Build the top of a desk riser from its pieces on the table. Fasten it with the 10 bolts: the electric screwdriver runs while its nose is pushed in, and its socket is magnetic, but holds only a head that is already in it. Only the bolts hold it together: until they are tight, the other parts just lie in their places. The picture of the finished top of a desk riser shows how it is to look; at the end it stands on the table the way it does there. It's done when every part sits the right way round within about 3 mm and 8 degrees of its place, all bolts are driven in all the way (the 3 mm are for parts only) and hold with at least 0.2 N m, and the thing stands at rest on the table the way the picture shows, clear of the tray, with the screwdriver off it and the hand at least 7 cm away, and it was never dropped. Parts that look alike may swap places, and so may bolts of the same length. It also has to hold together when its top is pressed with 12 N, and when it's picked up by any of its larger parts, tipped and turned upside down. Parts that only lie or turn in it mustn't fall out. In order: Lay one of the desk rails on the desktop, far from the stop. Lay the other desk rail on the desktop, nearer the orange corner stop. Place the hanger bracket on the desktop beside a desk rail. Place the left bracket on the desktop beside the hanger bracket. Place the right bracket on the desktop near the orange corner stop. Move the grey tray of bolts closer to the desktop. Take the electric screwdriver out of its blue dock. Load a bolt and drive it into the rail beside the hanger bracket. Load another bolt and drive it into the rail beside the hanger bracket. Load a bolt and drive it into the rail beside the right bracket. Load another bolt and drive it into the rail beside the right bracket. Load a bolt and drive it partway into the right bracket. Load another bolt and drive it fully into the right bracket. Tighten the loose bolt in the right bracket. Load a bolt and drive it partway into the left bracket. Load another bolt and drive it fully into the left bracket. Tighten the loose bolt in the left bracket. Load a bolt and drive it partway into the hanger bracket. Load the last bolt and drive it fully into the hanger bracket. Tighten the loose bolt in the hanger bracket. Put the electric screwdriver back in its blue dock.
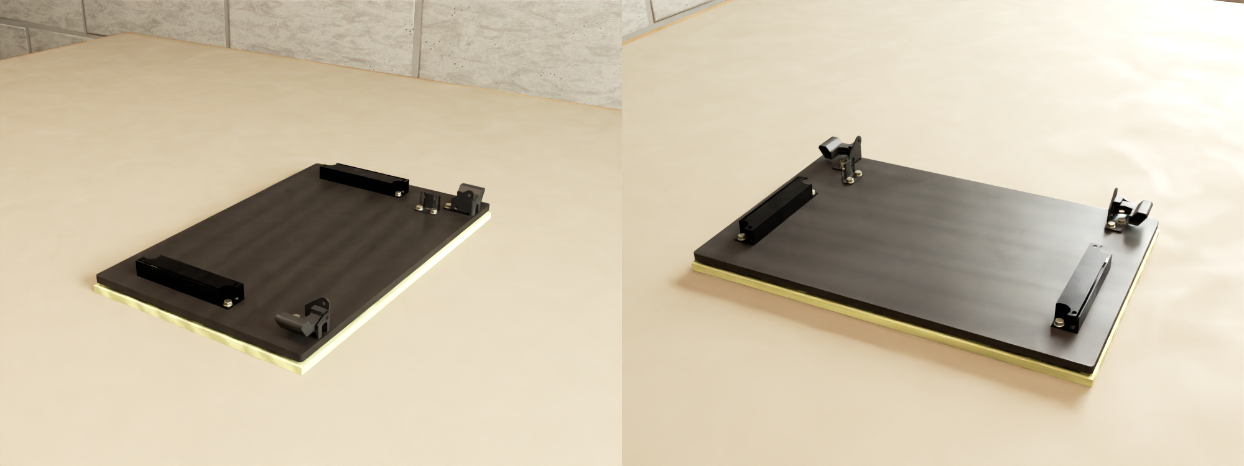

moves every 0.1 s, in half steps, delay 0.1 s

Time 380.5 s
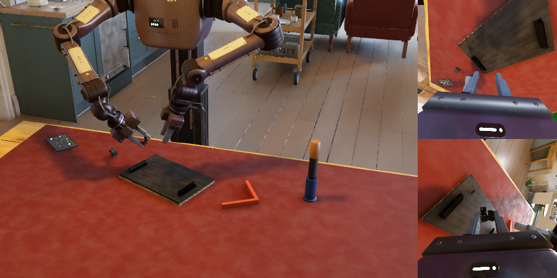C528 R439721666562574526568433528030e365631707 L459711653465593510519518403038e549615664

R509518530449440506500 L563500486488500458500
R510520533453438508500 L550502491490500467500
R509518530454438511500 L531500494494500480500
R509518530458436512500 L516500498497500488500
R509516530462432512500e529472473 L506498501
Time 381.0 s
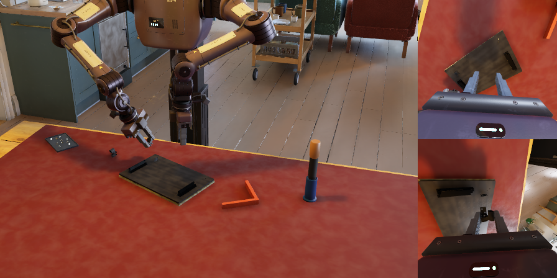C528 R442726674543588518537465586030e365624705 L475712649498600501522501403038e541610660

R507516529466430514500
R506516531468430514500
R508516532471430516500
R508516532474430519500
R506516531479430519500e553500477
